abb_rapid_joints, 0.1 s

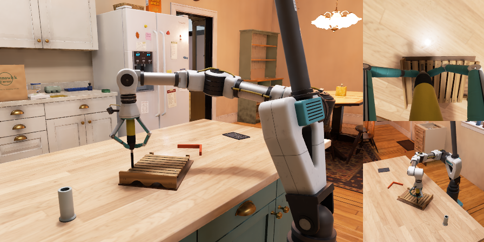R joints 117 -9 -96 47 -78 94 -35, 638 196 102, 1 -3 -100, 3 -100 3, 21, tips 0 -17 165, 14 8 165, -15 8 165. Torso joints 167. Base. Camera -261 805 446, 70 -69 -20, -70 -71 -1
MoveAbsJ [117.3,-9.3,-95.5,47.2,-77.6,94.1,-35.4], vmax, fine, tool0;
g_MoveTo 20.5;
Set_thumb [0.0,-17.1,165.3];
Set_index [14.5,7.8,165.1];
Set_middle [-14.6,7.6,164.9];
Set_torso [166.9];
Set_base [0.0,0.0,0.0];

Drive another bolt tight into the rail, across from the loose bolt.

MoveAbsJ [117.3,-9.4,-95.5,47.1,-77.8,94.3,-35.4], vmax, fine, tool0;
g_MoveTo 5.8;
Set_thumb [0.0,4.7,151.3];
Set_index [-6.2,-3.2,150.1];
Set_middle [10.6,-10.0,144.9];
Set_base [0.2,0.0,0.0];
